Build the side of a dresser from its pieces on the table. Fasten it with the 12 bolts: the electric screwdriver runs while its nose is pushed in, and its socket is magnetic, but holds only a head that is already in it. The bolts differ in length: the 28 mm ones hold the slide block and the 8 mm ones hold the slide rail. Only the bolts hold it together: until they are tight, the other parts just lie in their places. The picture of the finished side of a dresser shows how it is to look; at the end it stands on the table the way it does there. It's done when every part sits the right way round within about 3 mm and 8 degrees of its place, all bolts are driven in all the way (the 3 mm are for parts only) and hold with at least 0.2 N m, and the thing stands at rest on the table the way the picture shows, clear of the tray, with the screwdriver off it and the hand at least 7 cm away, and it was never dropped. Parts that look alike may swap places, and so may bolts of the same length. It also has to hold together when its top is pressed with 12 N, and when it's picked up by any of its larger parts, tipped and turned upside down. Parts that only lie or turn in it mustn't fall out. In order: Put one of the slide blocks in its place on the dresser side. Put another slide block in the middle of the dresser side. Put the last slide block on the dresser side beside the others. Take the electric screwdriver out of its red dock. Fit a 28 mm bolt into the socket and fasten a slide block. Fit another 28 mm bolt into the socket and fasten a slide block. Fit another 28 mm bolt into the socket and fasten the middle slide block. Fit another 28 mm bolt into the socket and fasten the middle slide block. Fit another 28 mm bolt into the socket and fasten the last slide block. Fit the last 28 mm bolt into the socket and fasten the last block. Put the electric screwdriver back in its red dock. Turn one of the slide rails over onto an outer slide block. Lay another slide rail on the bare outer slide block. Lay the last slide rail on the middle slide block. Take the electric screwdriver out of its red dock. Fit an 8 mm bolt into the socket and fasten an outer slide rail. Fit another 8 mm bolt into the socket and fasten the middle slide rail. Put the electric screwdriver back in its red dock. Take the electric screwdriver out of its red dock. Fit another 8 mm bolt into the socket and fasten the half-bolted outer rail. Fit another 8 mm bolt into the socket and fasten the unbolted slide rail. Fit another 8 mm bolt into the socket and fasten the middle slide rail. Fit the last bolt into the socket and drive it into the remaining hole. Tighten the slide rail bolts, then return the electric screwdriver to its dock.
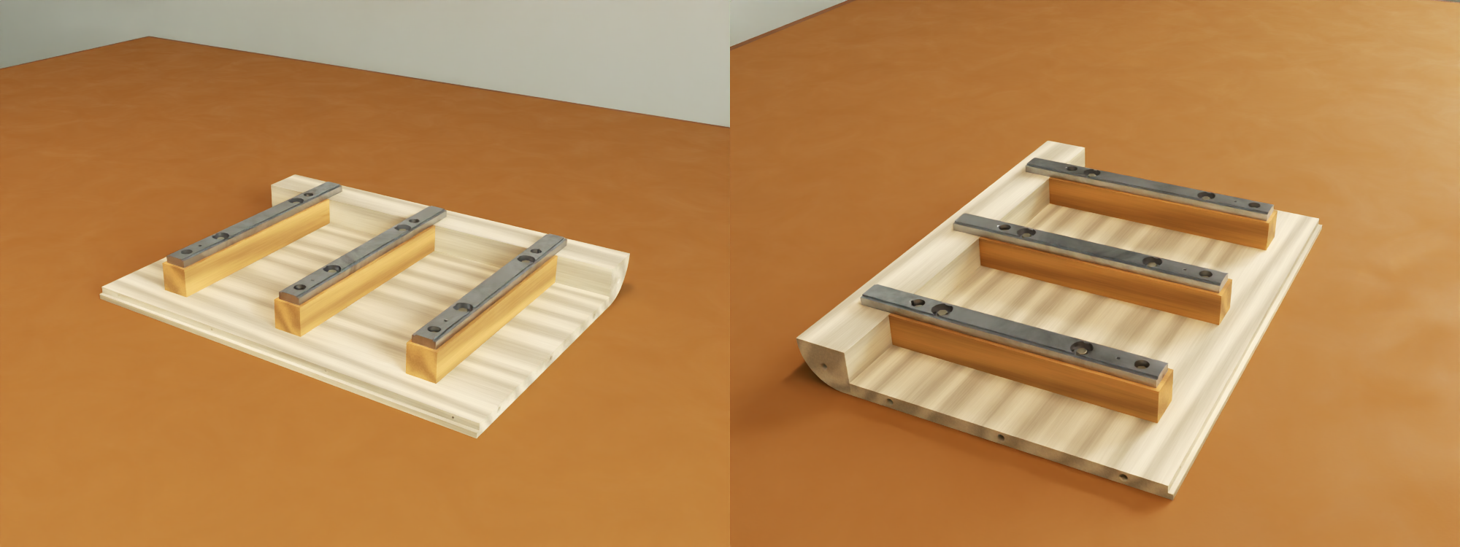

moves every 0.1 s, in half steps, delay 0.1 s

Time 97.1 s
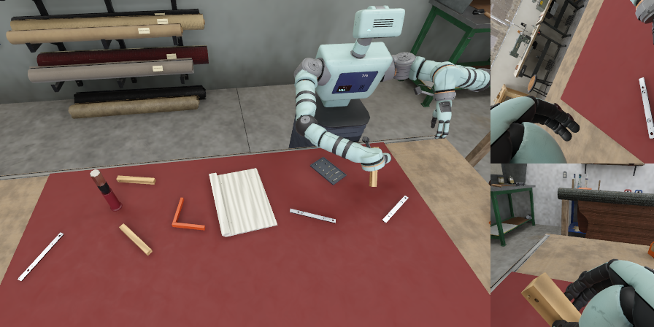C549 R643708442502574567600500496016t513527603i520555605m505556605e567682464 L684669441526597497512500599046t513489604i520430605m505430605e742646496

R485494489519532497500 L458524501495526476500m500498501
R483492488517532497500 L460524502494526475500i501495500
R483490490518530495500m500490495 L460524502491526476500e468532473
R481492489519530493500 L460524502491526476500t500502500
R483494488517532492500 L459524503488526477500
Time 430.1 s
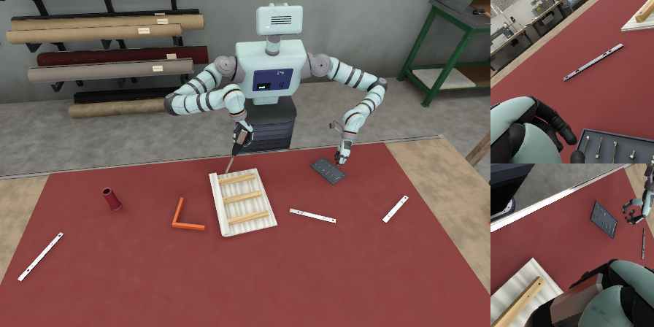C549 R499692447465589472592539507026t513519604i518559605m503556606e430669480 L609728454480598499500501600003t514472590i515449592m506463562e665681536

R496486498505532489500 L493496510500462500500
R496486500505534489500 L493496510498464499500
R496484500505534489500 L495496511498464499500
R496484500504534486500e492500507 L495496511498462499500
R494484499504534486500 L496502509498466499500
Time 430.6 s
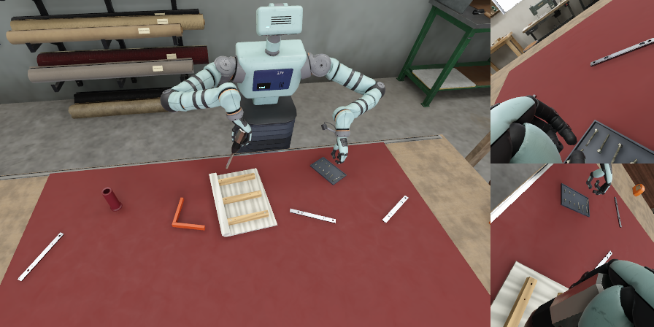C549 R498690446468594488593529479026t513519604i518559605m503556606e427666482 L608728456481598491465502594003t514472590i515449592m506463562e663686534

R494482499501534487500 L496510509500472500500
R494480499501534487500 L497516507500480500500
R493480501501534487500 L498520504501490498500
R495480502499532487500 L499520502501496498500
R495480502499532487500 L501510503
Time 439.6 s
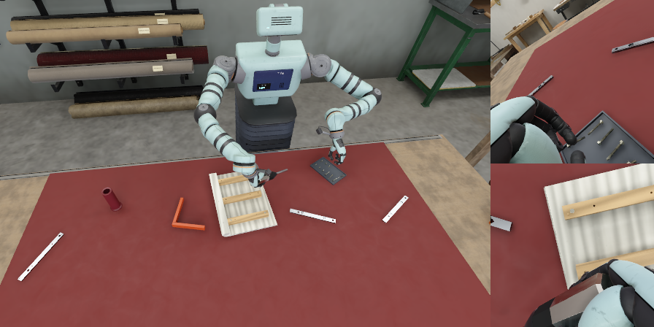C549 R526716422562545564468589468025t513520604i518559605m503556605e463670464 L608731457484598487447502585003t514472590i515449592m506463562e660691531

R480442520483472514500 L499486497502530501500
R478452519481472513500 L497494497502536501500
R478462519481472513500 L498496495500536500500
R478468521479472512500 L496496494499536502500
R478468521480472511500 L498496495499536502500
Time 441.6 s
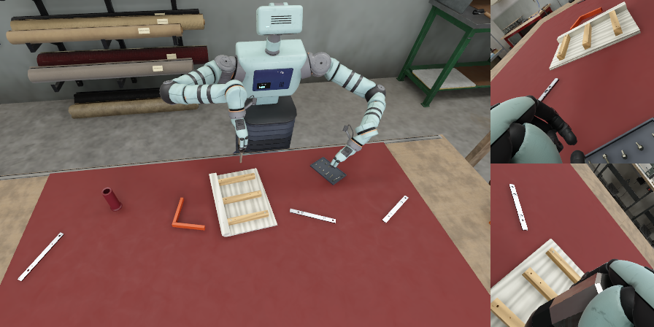C549 R501687442495598518526519405025t513520604i517559605m503556605e428656482 L605728450487598516571498571003t514472590i515449592m506463562e660684524

R476470520484472493500 L496496494501536498500
R481474518485472495500 L496496494500536500500
R490486513492470499500 L495496496500536500500
R499496508498468504500 L498498495501536498500
R503506503502466510500 L498498495501536498500
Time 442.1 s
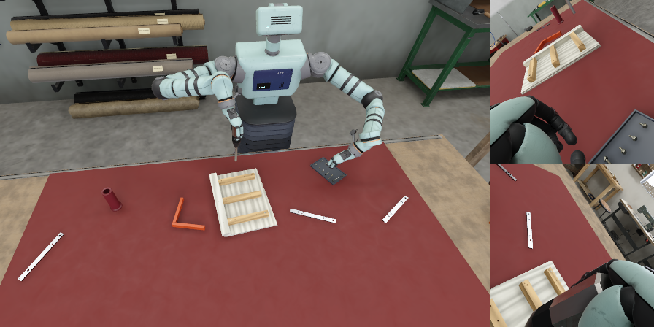C549 R495681446497600502552503414025t512520604i517559605m503555605e418658492 L604728448493598519591498542003t514472590i515449592m506463562e654686515

R505510502505466513500 L496498494501536498500
R505510502505468513500 L495496496501536498500
R506510505503468512500 L495496496499536497500
R506510505501466512500 L495496496499536497500
R505510504501466513500 L497496497501536498500
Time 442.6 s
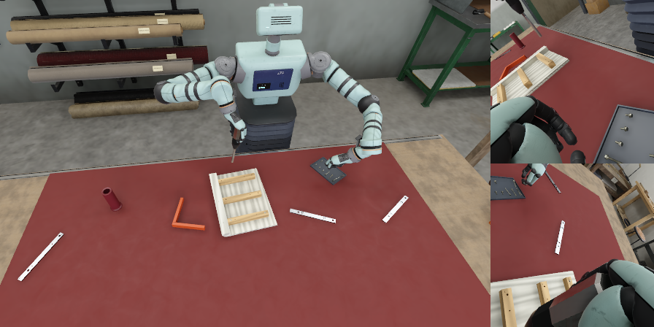C549 R496685446484599502577514438025t512520604i517559605m503555605e422662488 L604728446503598521600496505003t514472590i515449592m506463562e645685504

R505510502501466513500 L498496495501536498500
R506508505499466513500 L496498494499536497500
R506508507499466513500 L495496496498538499500
R506508507496466514500 L497496497498538499500
R508506506496466514500e521520483 L497496497499536497500
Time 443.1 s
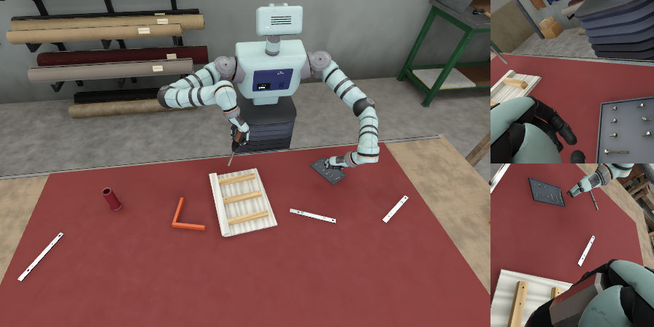C549 R497689446473596495590523463025t512520604i517559605m503555605e425664484 L603728444510598519596496473003t514472590i515449592m506463562e637683497

R508506506497466512500t502523493 L495498496499536497500
R506504505495466511500 L495496496499536497500
R506504507495468511500 L495498498499536497500
R506504507494468513500m501495499 L495496498498536499500
R506504507494466513500 L497496497498536499500
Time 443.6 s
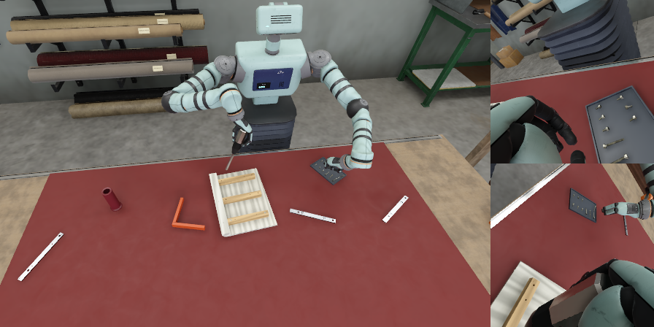C549 R499691447466592481594533492025t512520604i517559605m503555605e429668481 L603728442517598513581494442003t514472590i515449592m506463562e627680490

R506504507493464510500 L497496497499536497500
R506504507491466509500 L496500498499534497500
R506504507491466509500 L499510502500526500500
R506504505491466509500 L501518503500518500500e480506491
R505504504491466509500 L501520503498510499500
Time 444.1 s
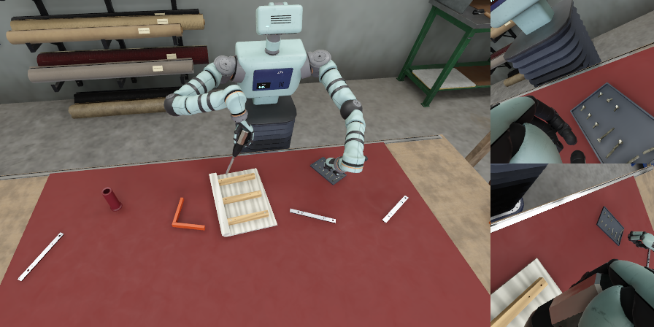C549 R500694447466587464588543519025t512520604i517559605m503556606e431670479 L602729440520598507559494420003t514472590i515449592m506463562e619678486

R505502504492466507500 L501516503
R504502506490466507500 L500506504
R503506508489466506500e506528501 L499500506500500500500
R501506507489466506500
R500506504490466507500
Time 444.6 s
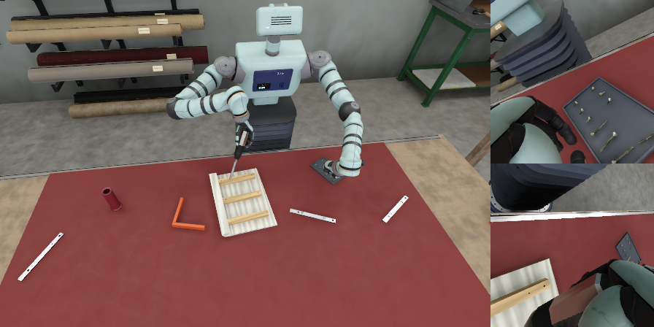C549 R501696447475580446575551542025t512520604i517559605m503556606e433675479 L602734440521598506555493417003t514472590i515449592m506463562e618680486

R502508505489466506500
R502508505489466506500
R502508505489466506500
R504506506488466503500e505536509
R502508505488466501500
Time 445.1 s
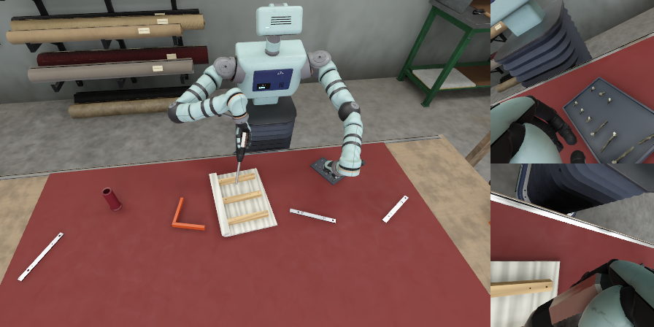C549 R502699447491573432555560558025t512520604i517559605m503556606e432681480 L602734440521598506555493417003t514472590i515449592m506463562e618680486

R502508505488466501500
R500508504488466501500
R501508503488466501500
R503510503488466501500m500494498
R502508505487466501500e508544517
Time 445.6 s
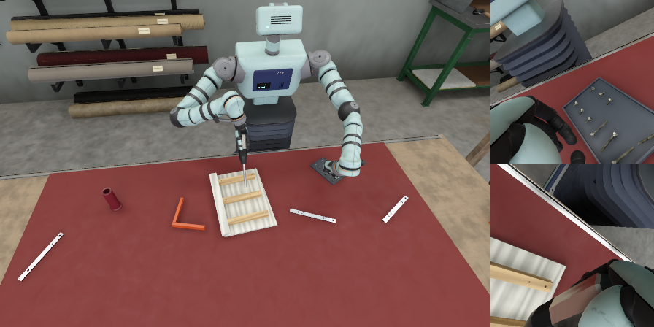C549 R503702447514566426534567566025t512520604i517559605m503556606e432690485 L602734440521598506555493417003t514472590i515449592m506463562e617680486

R500506504487466499500
R499508502489466500500
R499508502489466500500
R500508504488466497500
R502508505488466497500
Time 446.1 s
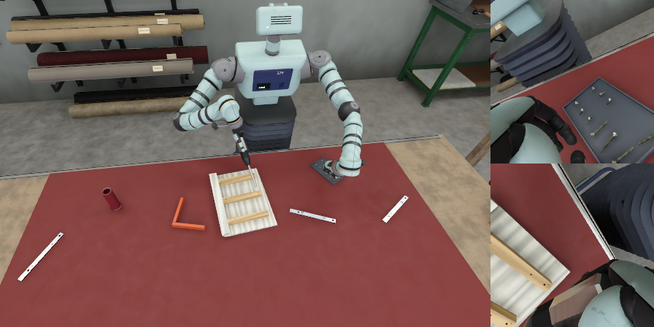C549 R504706447539557428512574566025t512520604i517559605m503555606e433701490 L602734440521598506555493417003t514472590i515449592m506463562e618680486

R501510503488466497500e517542521
R502512501489466495500
R502516501489466495500
R502522501489466495500
R500528500491466496500
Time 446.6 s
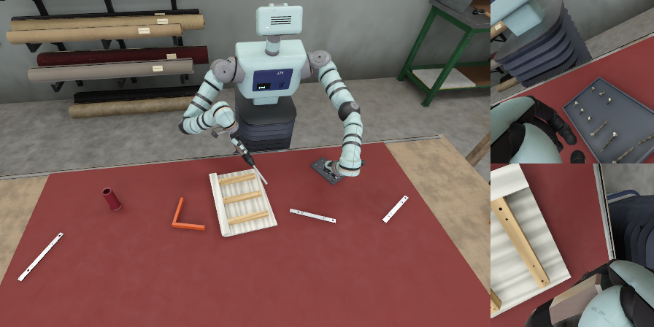C549 R505710448564548440494581559025t512520604i517559605m503555606e436712497 L602734440521598506555493417003t514472590i515449592m506463562e618680486

R500532500491468496500e530542527
R500530500491474496500
R502520501495480498500
R502510501496488498500
hold
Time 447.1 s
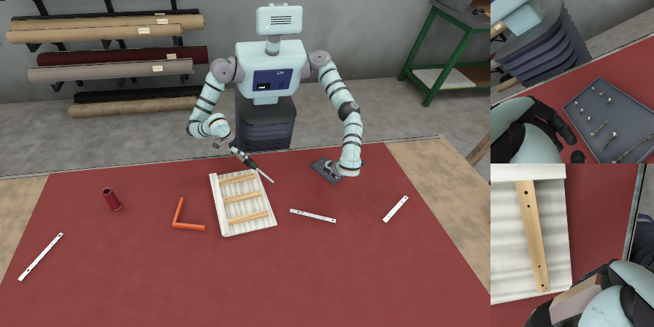C549 R506718447580542457482585549025t512520604i517559605m503555606e442721503 L602734440521598506555493417003t514472590i515449592m506463562e618680486

hold
hold
hold
R501496503
hold
hold
hold
hold
hold
hold
hold
hold
hold
hold
hold
hold
hold
hold
Rt502522493
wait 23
L502500505t500503500i499497500
L505504509
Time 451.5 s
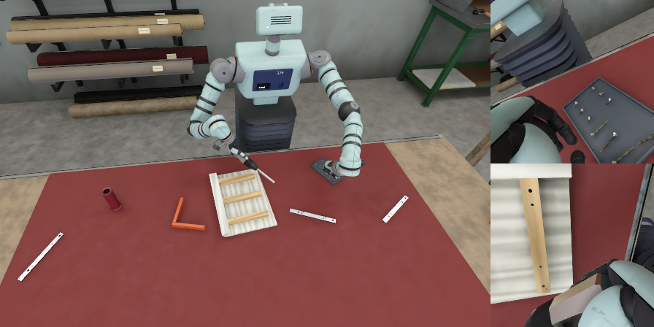C549 R506719447581541458482586549025t512520604i517559605m503555606e443722504 L602734440521598506555493417003t514472590i515449592m506463562e618680486

L509512515
L515524520
L516534523500498500500
L517536525
Rm501494497 L513532524
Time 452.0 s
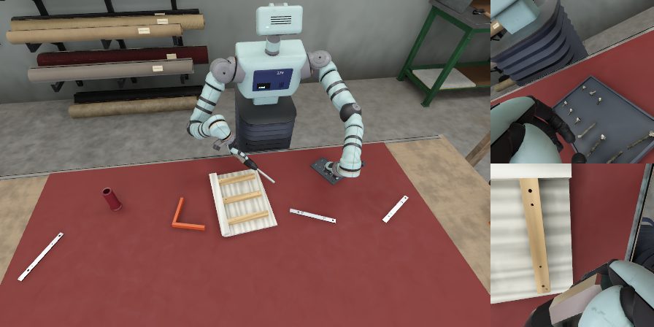C549 R506719447581541458482586549025t512520604i517559605m503555606e443722504 L605740443521598506556493417007t514475590i515446592m506463562e621684488

L510526518498498499500
L506520511
L501514507
L500510504
L501510503500500500500i500499500
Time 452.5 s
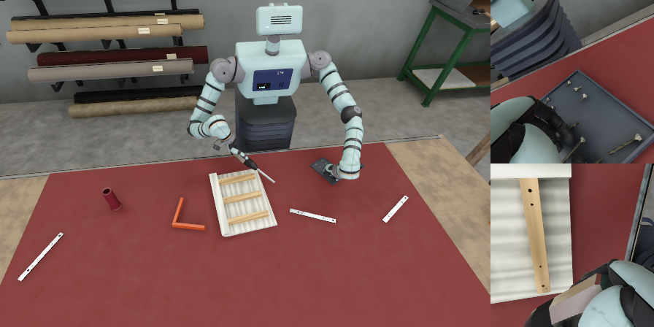C549 R506719447581541458482586548025t512520604i517559605m503555605e443722504 L607746446521598506557493418007t514475590i515447591m506463562e624689491

hold
L504510502i499497502
Lt500498500i499500502
Lt501495498i500502500
Lt501489495i501508497m500500498
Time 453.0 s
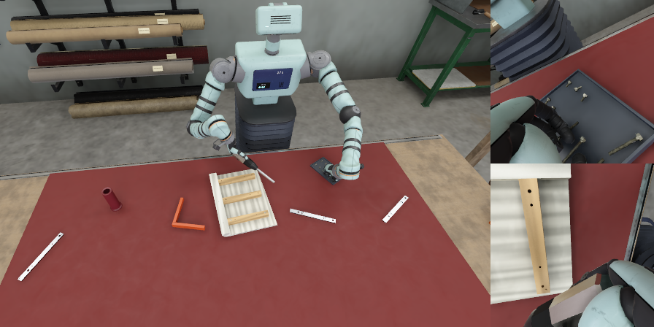C549 R505719448581541458482586548025t512520604i517559605m503555605e443722504 L607747446520598507557494418006t514475591i515448590m506463562e623689491

Lt502483491i502513494m500500497
Lt502485492i503513494
Lt502490495i501509497m500500497
Lt501493498i499506499
Lt502492497i501508498m500500497
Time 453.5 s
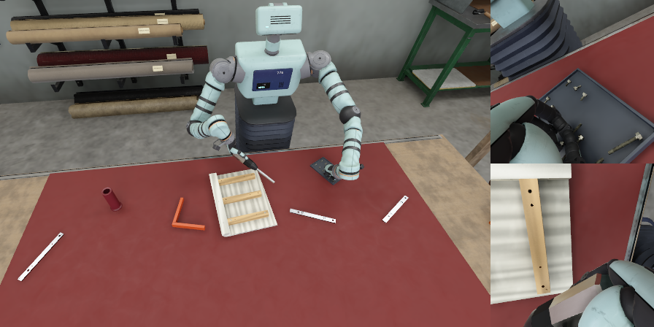C549 R505719447581541458482586548025t512520604i517559605m503555605e443722504 L607747446521598506557493418000t515464586i517455587m506463559e623690491

Lt502491496
Lt501493497i501506498m500500498
Rt503522493 Lt501495498i500504499m500500498
Lt500498500i499502501m499500500
Rm500494498 Lt500500501i499499502m500500502
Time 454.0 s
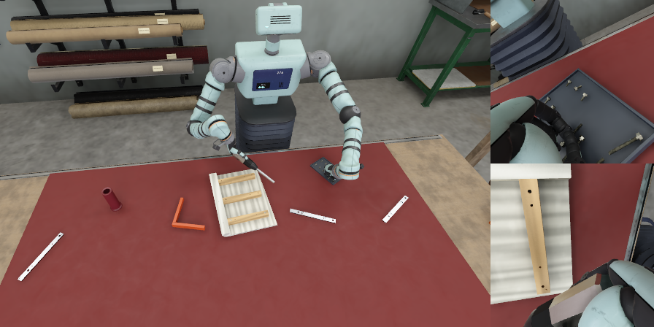C549 R505719447581541458482586548025t512520604i517559605m503555605e443722504 L607747446521598506557493418000t515464588i517456588m506463555e623690491

Rt502522493 L501506503m500500503
Lt500499500i500500501
Rm501495498 Lt501498499i500501501
L503506503t501497499
L505504504t501496499i500502501
L505502504t500495498i500502500
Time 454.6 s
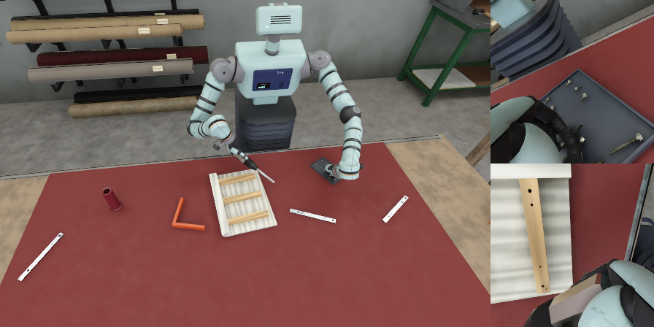C549 R506719447581541458482586548025t513520604i517559605m503555605e443722504 L607747446521598506557493418000t515466589i516456588m506463558e624690491

Li500503500
L503502503t501494497i501504499
Lt501493497
L503500503i501505498m500500499
Lt501492496i500506497
